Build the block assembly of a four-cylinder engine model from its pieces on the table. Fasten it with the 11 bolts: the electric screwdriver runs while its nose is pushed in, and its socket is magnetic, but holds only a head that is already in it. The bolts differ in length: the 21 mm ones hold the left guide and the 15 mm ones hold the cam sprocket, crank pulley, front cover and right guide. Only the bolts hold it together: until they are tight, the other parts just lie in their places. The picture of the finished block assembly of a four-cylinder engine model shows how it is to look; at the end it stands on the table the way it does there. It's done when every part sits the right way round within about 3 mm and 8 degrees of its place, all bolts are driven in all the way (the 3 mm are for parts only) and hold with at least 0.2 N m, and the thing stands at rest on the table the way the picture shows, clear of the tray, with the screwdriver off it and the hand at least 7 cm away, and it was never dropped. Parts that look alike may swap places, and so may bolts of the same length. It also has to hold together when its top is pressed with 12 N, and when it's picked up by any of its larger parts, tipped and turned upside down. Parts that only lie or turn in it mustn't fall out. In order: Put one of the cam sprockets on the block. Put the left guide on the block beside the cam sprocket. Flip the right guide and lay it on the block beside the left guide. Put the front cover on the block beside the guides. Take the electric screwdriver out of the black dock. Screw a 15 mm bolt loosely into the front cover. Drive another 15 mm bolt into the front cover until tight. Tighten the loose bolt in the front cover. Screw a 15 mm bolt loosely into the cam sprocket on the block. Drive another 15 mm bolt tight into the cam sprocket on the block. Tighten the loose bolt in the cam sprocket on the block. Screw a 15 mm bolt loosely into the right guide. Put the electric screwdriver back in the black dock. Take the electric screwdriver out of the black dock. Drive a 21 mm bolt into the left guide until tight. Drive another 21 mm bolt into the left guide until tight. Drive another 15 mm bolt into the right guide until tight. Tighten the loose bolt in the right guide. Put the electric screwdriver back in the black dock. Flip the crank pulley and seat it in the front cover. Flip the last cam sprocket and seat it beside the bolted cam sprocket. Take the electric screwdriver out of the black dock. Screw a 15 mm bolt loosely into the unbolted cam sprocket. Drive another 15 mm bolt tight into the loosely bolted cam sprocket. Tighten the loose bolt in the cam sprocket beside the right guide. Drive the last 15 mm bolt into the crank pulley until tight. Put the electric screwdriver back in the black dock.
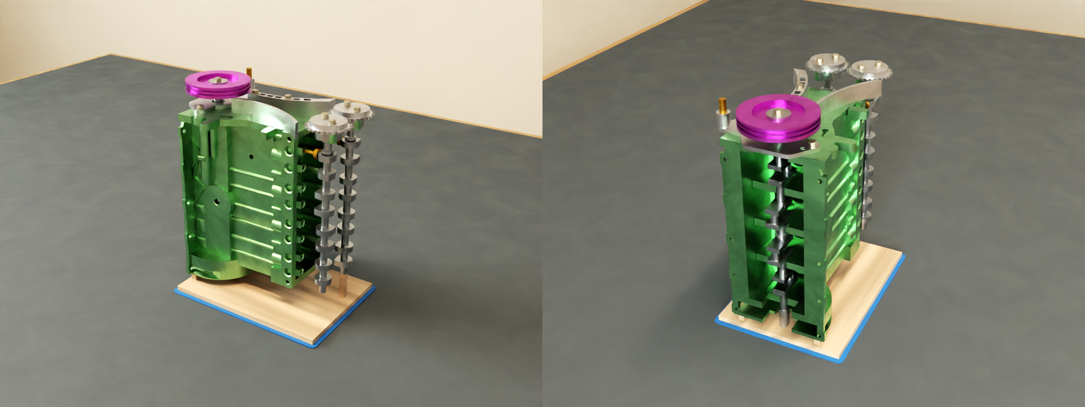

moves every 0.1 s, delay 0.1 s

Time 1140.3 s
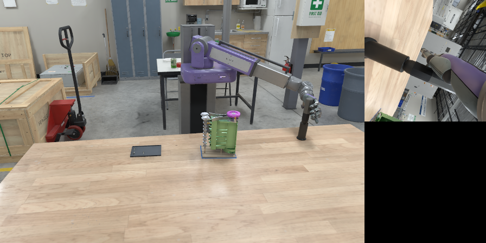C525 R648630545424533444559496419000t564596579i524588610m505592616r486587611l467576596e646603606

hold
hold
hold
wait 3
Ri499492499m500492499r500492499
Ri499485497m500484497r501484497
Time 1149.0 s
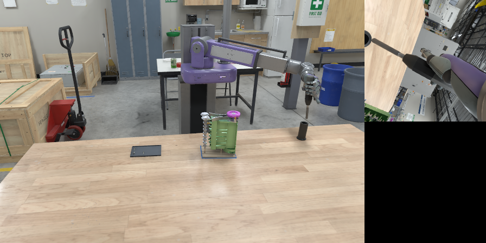C525 R646603545424533444558496419000t565596579i522547590m505539585r489535580l472542575e644580607

hold
Ri500497496m500499494
R499497501
R499493501
R499487501i500497495
R499482501
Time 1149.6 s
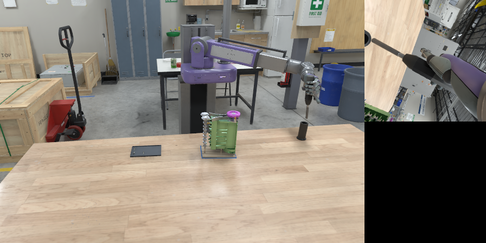C525 R646602545424533444558496419000t565596579i521546590m505538585r489535580l472542575e644578607

R499484501
R499490500
hold
hold
hold
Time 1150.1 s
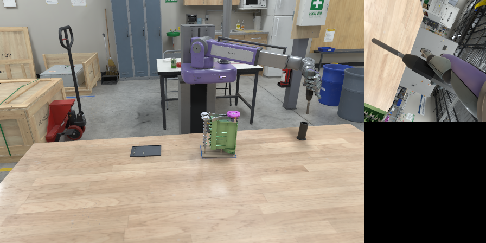C525 R646597545424533444558496419000t565596579i521546590m505538585r489535580l472542575e644575607

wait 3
B500499500
B498494500
B495485500
B492476500
R497497501501500499500 B490469500
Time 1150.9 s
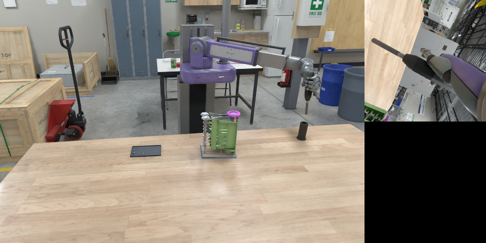C525 R643597546424532444558496419000t565596579i521546590m505538585r489535580l472542575e640575608

B488462500
B486454500
B483448500
B482444500
R500499502 B480439500
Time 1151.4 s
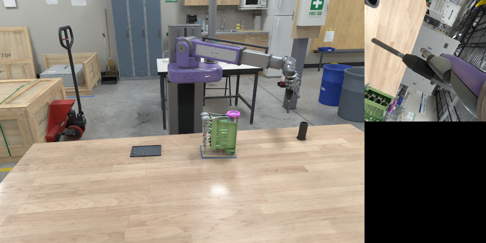C525 R616597551424533444558496419000t565596579i521546590m505538585r489535580l472542575e611575613

B480436501
B479434501
B479434500
B479435500
B479437500
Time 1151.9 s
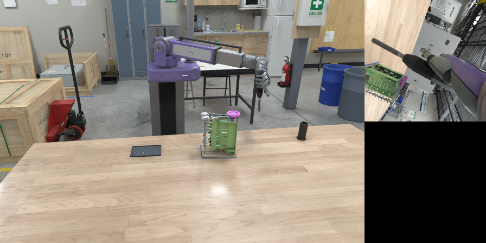C525 R580597558424533444559496419000t565596579i521546590m505538585r489535580l472542575e574575621

B480440500
B482443500
B484449500
B486454500
B488461500
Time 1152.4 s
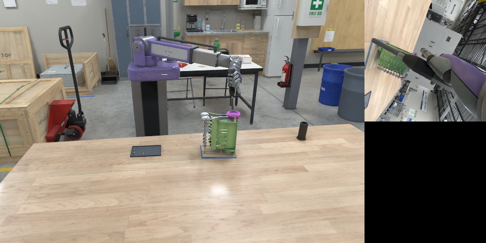C525 R551597564424533444559496419000t565596579i521546590m505538585r489535580l472542575e549575626

B490470500
B492478500
B495486500
hold
hold
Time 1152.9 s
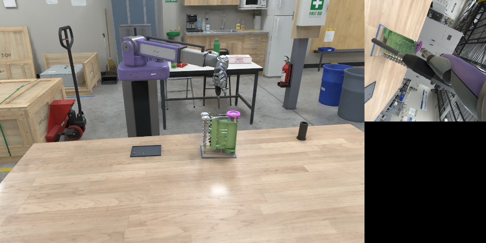C525 R535597568424533444559496419000t565596579i521546590m505538585r489535580l472542575e533575629

hold
hold
hold
hold
hold
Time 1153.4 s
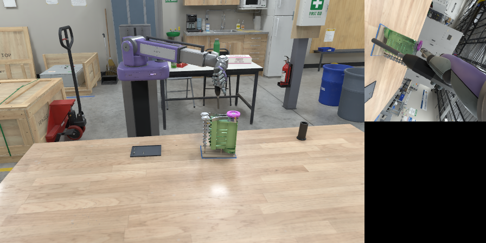C525 R535597567424533444559496419000t565596579i521546590m505538585r489535580l472542575e533575629

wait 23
R498496500
R495492498
R488494494501501500500
R478501488501502500500
R469507483501503500500
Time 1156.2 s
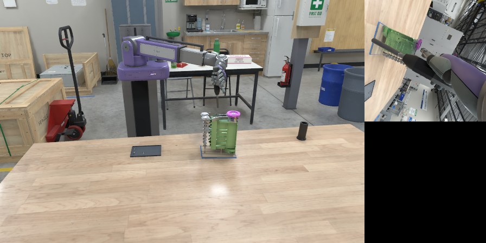C525 R533595566424533444558497419000t565596579i521546590m505538585r489535580l472542575e531574628

R462510478501504500500
R458511476502505500500
R456512475502505500500
R454512474502505500500
R453512475502504500500
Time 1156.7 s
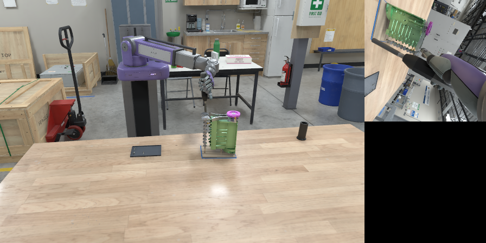C525 R512602554419533451552499414000t565596579i521546590m505538585r489535580l472542575e515579616

R453512475502504500500
R454512475502505500500
R455512475502505500500
R455512475501505500500
R455512475501504500500
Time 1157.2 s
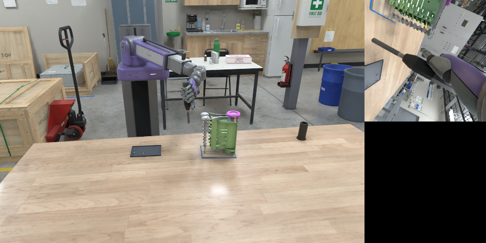C525 R489609542415534459544502410000t565596579i521546590m505538585r489535580l472542575e499583603

R454513475502504500500
R454513475502504500500
R455512475502505500500
R457511477501504500500
R461510479501504500500
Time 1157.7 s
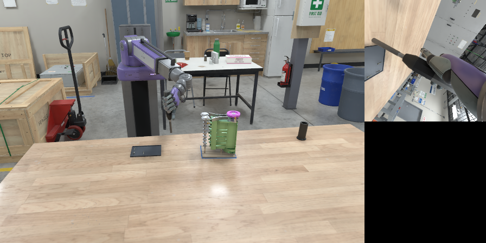C525 R466616529412534467537505407000t565596579i521546590m505538585r489535580l472542575e484589590

R465509481501503500500
R470507483501503500500
R478505488
hold
R497499500
